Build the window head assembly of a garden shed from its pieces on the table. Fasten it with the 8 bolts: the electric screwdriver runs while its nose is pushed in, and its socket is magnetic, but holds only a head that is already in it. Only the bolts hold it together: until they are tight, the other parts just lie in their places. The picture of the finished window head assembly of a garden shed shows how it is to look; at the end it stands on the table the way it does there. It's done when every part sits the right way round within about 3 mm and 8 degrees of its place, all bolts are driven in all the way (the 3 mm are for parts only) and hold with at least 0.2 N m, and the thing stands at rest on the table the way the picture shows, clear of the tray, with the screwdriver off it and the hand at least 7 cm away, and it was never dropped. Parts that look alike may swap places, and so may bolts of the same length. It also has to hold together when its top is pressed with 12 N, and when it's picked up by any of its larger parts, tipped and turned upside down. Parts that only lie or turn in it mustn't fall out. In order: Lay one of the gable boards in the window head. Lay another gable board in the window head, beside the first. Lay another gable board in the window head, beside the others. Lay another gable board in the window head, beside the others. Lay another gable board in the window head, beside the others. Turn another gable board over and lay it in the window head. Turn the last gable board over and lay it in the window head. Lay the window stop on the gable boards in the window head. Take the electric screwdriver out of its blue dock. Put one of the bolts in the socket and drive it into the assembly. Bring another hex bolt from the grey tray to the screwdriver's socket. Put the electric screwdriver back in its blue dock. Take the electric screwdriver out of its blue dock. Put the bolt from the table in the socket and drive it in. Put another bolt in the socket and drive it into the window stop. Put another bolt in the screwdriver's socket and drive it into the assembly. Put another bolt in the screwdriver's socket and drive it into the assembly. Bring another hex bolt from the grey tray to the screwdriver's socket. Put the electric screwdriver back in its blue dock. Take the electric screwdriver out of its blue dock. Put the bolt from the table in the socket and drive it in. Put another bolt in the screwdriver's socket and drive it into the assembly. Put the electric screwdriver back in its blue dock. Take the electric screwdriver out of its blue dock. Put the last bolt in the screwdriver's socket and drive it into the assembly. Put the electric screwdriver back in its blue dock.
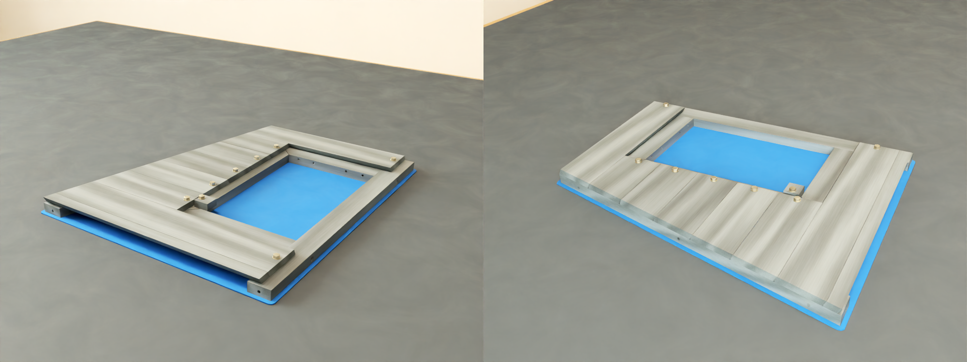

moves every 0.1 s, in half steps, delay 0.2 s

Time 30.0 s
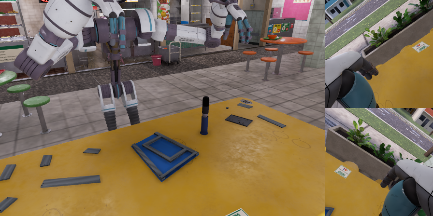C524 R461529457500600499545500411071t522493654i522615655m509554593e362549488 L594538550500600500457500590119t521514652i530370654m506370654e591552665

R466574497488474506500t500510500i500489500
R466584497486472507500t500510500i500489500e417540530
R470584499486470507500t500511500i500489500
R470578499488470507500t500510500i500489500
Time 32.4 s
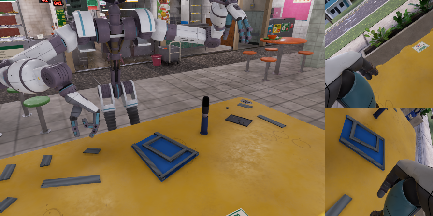C524 R418617447488592464591525532019t522530653i523585655m508554593e308567515 L594538550500600500457500590119t521514652i530370654m506370654e591552665

R475542493511466510500
R474536490511468510500
R474534490511468510500
R476532491511468510500
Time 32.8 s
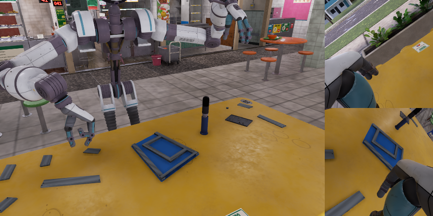C524 R413625446490594467580527553019t522530653i523585655m508554593e312569513 L594538550500600500457500590119t521514652i530370654m506370654e591552665

R477532493511466510500
R479528492512466508500
R479528492512468508500
R478528494512468508500e529494481
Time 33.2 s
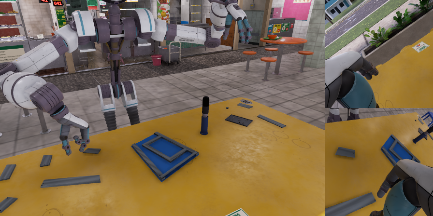C524 R407633444493596474560525576019t522530653i523585655m508554593e317571510 L594538550500600500457500590119t521514652i530370654m506370654e591552665

R482526496513466506500
R483522494514466504500
R482526496514468504500
R483522494512468503500
